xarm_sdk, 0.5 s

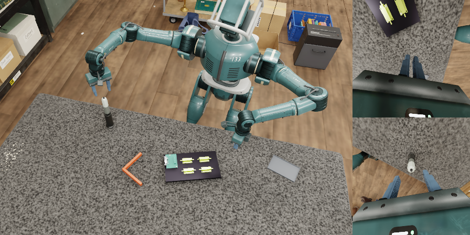R 488 -491 287, 0 1 -100, 83 -56 0, 60. L 420 208 171, 0 0 -100, -100 10 0, 10. Base. Camera 1258 232 1359, -57 -24 -79, -42 91 3
right.set_servo_cartesian([488.3, -490.8, 286.8, -180.0, -0.3, 55.9])
right.set_gripper_position(465)
left.set_servo_cartesian([420.1, 208.3, 171.3, -180.0, -0.1, -95.5])
left.set_gripper_position(74)
base.move(0.0, 0.0, 0.0)

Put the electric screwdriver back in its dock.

right.set_servo_cartesian([487.8, -493.0, 309.1, -179.8, -0.1, 55.9])
left.set_servo_cartesian([420.2, 208.0, 171.4, -180.0, -0.1, -95.5])
left.set_gripper_position(76)
base.move(-0.1, 0.1, 0.0)
